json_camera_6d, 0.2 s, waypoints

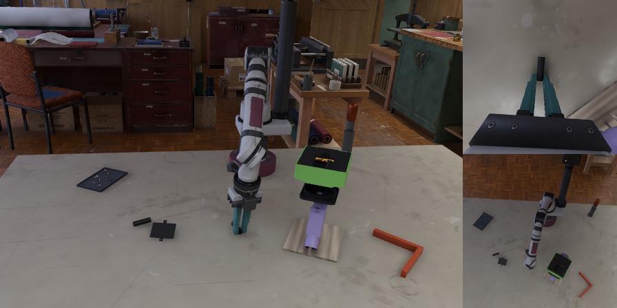R 23 204 1168, -10 83 54, 93 -11 35, 13. Camera 674, 3 -91 -40
{"arm": {"position": [0.023, 0.204, 1.168], "rotation": [-0.354, -0.539, 0.764, 0.930, -0.114, 0.350], "gripper": 0.013}}

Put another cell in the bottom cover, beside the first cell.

{"arm": {"position": [0.025, 0.192, 1.162], "rotation": [-0.350, -0.537, 0.767, 0.931, -0.110, 0.348], "gripper": 0.007}}
